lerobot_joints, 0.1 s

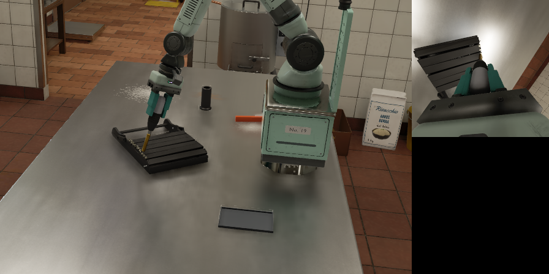R joints -6 32 8 125 30 8 37, 433 101 174, 24 20 -95, 77 56 31, 34. Camera 143 1740 874, 7 -90 -42, -99 -11 6
{"j1.pos": -5.9, "j2.pos": 32.5, "j3.pos": 8.2, "j4.pos": 124.7, "j5.pos": 29.6, "j6.pos": 7.6, "j7.pos": 37.3, "grip.pos": 36}

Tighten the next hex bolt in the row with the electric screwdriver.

{"j1.pos": -22.8, "j2.pos": 34.7, "j3.pos": -9.8, "j4.pos": 114.9, "j5.pos": 24.7, "j6.pos": 23.6, "j7.pos": 46.9, "grip.pos": 0}
